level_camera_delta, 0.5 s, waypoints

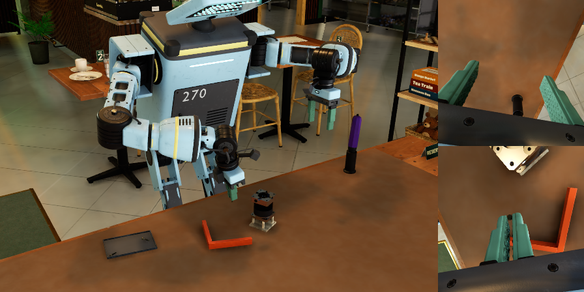R 36 745 1317, 12 97 23, 45 16 -88, 6. L 330 582 1510, 0 100 0, -52 0 85, 80. Camera 870, 0 40 91, 100 1 0

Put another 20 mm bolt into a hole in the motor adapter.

R592477534508492456497 L500500500
